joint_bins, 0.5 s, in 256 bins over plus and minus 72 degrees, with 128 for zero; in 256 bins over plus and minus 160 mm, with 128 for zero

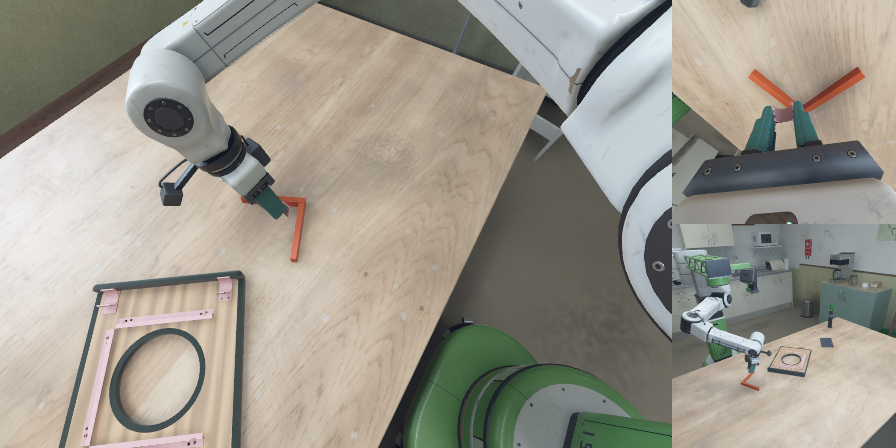R joints 46 91 -113 99 -85 83 -28, 711 -17 93, -28 -14 -95, 94 -21 -25, 28. Torso joints 396. Base. Head -57 63. Camera 476 142 536, 24 -38 -89, -84 -54 0

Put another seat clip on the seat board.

92 120 130 108 137 146 70 63 128 128 128 128 128 128
